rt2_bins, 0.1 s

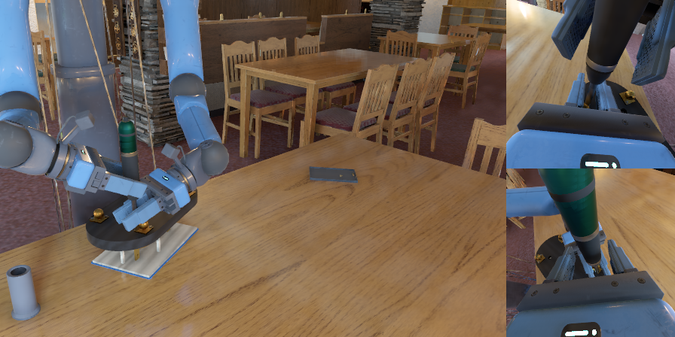R 522 -114 212, 10 88 -46, 99 -14 -5, 62. L 523 -135 138, 11 -93 -34, -99 -14 6, 24. Base. Camera 1291 -403 573, -74 55 -38, 58 81 3

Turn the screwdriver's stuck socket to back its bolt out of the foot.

0 128 128 128 128 128 128 88 127 128 128 127 128 116 191 128 128 128
